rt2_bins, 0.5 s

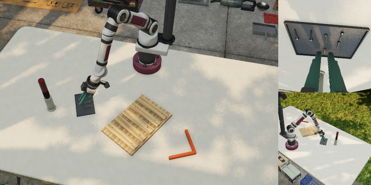R 380 -274 29, 21 -45 -87, 91 42 0, 14. Camera 1216 227 1241, -62 -14 -77, -23 97 1

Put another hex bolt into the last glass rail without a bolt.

0 128 128 122 128 128 128 210
